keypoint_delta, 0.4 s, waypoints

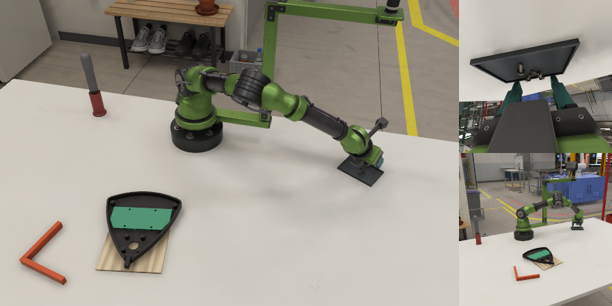R 421 856 929, 46 75 48, -73 1 68, 61. Camera 878, 0 67 74, 100 0 0

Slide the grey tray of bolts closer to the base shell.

R477505474497504496497503496
